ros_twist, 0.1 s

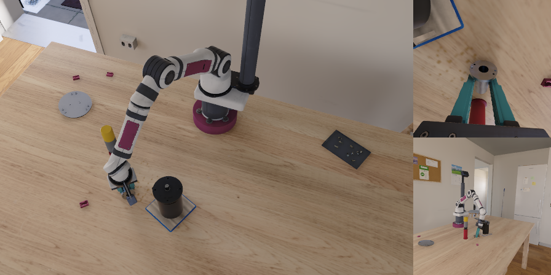R 405 -169 27, -18 -17 -97, 68 -74 0, 27. Camera 844 283 1118, -54 -20 -82, -34 94 -1

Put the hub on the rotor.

twist: {linear: {x: -0.005, y: 0.010, z: 0.108}, angular: {x: 0.05, y: 0.11, z: 0.52}}
gripper: {position: 0.001}
